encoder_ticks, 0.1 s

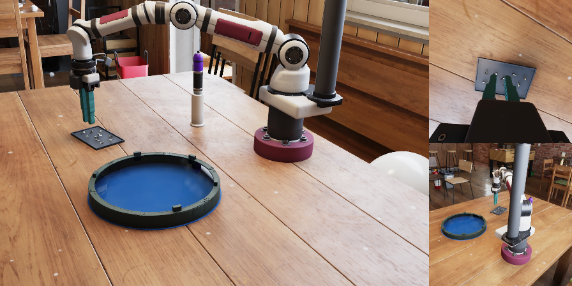R joints 30 67 41 -25 86 -76, 487 -279 76, -1 0 -100, 37 -93 0, 14. Camera 787 1018 585, -44 -80 -41, -88 47 3
2386,2815,2513,1764,3024,1184,14

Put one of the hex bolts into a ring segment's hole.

2393,2844,2455,1751,3052,1177,14
